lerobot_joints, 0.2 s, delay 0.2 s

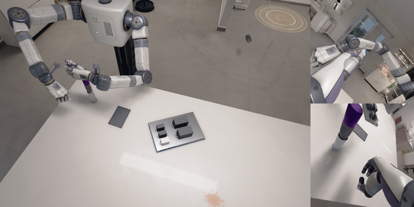R joints 106 27 -124 85 119 -40 -42, 601 -91 889, 12 -21 -97, 15 97 -19, 4, tips 17 33 106, 18 61 108, 6 43 74, -10 40 66, -21 39 60. L joints 36 17 -24 98 114 -74 29, 442 -18 1079, -76 -65 -4, -65 76 -9, 0, tips 64 -96 80, 23 -80 105, 5 -84 111, -13 -78 106, -32 -69 91. Torso joints 652. Base. Camera 1036 627 1784, -54 -15 -83, -30 95 2
{"right_j1.pos": 105.9, "right_j2.pos": 27.2, "right_j3.pos": -124.1, "right_j4.pos": 85.0, "right_j5.pos": 119.3, "right_j6.pos": -39.7, "right_j7.pos": -42.1, "right_grip.pos": 4, "right_thumb_x.pos": 17.3, "right_thumb_y.pos": 33.3, "right_thumb_z.pos": 106.2, "right_index_x.pos": 18.3, "right_index_y.pos": 60.6, "right_index_z.pos": 107.8, "right_middle_x.pos": 6.2, "right_middle_y.pos": 43.4, "right_middle_z.pos": 74.1, "right_ring_x.pos": -9.9, "right_ring_y.pos": 40.0, "right_ring_z.pos": 66.0, "right_little_x.pos": -21.3, "right_little_y.pos": 39.2, "right_little_z.pos": 59.6, "left_j1.pos": 36.5, "left_j2.pos": 17.4, "left_j3.pos": -24.0, "left_j4.pos": 98.3, "left_j5.pos": 114.2, "left_j6.pos": -73.8, "left_j7.pos": 29.2, "left_grip.pos": 0, "left_thumb_x.pos": 64.2, "left_thumb_y.pos": -95.8, "left_thumb_z.pos": 79.8, "left_index_x.pos": 23.1, "left_index_y.pos": -80.2, "left_index_z.pos": 104.8, "left_middle_x.pos": 4.9, "left_middle_y.pos": -83.6, "left_middle_z.pos": 110.8, "left_ring_x.pos": -12.8, "left_ring_y.pos": -78.0, "left_ring_z.pos": 105.9, "left_little_x.pos": -31.7, "left_little_y.pos": -68.5, "left_little_z.pos": 90.7, "t1.pos": 652.2, "forward.pos": 0.0, "left.pos": 0.0, "turn_left.pos": 0.0}

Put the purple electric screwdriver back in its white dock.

{"done": true}
